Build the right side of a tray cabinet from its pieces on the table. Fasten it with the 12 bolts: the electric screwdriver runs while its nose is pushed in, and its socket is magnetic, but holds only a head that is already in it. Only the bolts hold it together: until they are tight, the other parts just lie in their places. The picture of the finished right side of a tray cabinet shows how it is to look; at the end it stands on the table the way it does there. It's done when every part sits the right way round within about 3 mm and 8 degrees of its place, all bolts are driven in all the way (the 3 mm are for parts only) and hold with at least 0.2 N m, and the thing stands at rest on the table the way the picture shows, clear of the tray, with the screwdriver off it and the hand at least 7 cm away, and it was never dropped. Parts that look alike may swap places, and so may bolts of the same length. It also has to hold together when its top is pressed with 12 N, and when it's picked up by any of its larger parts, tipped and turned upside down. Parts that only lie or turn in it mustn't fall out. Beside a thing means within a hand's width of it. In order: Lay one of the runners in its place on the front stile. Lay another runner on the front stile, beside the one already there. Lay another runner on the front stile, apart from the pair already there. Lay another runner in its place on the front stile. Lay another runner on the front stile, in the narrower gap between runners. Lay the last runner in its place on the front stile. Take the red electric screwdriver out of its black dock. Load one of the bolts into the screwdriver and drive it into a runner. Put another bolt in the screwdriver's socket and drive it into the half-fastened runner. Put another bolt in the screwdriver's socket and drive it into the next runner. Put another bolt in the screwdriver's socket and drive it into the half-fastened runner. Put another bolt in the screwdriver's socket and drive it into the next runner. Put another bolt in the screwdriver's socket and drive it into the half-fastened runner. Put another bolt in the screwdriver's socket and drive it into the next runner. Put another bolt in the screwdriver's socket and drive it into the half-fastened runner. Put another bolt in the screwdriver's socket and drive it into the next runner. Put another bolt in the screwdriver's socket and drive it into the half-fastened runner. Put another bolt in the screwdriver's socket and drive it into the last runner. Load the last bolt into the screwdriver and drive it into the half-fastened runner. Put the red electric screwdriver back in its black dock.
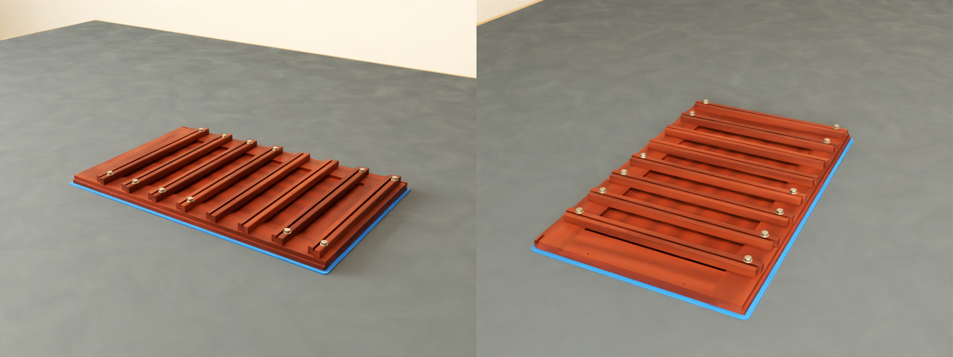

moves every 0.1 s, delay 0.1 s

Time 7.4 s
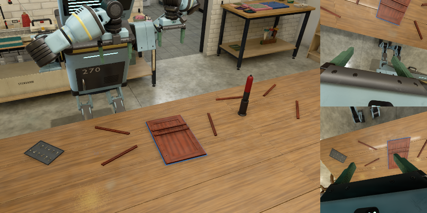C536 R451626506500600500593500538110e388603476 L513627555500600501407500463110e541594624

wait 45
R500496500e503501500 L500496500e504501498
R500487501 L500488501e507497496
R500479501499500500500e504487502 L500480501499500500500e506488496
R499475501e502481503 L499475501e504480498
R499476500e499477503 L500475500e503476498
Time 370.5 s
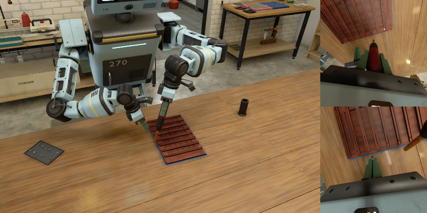C536 R480703485539591511528499404002e388676483 L501669468474596492483488402030e565623528

R457496500 L489502540495503516500
R463497500 L489503540495502515500
R472498499 L488502536495502514500
R481499499 L486500530496502513500
R489500500 L486498521497502510500
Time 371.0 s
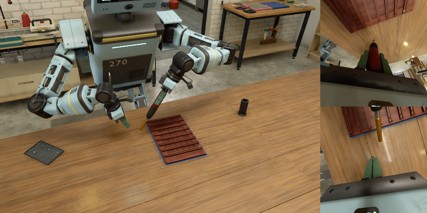C536 R460702485539592511528500404002e367674487 L495670489448584485484473405030e581634546

L487497513498501506500
L489497506499501504500
L492497502
L495497500
hold
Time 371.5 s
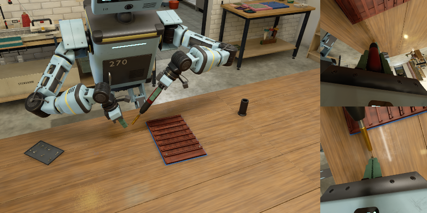C536 R459702485539592511528500404002e364673488 L489669494440579484485470406030e582638550

hold
hold
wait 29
R504502502
R509505504
R510505504
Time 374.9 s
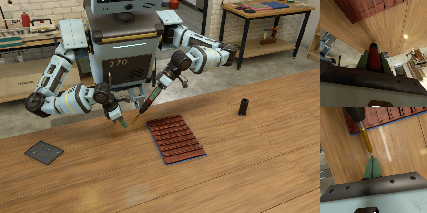C536 R459702486539592511528500404002e364673488 L489668494440579484485470406030e582637549

R508503503
R505499502
R503496501
R501496500
R500496500
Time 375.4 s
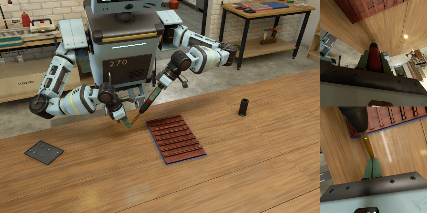C536 R463703487538592511528500404002e368675487 L489668494441579484485470406030e582637549

R500496500502500494500
R501497500504500487500
R501498501505500483500 L499501500
R501499501505500483500
R503500501505500483500
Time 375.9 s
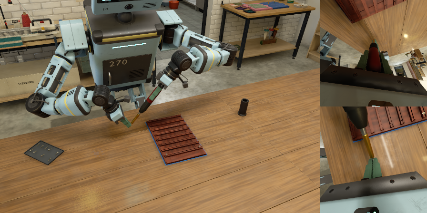C536 R463702487551584515528500404002e361675492 L489668494440578484485469406030e582637550

R504501501505500484500 L500502500499501499500
R503500501503500489500 L500502500491511497500
R502499501 L499502500482523494500
L499502500478529493500e499500499
L499502500480528494500
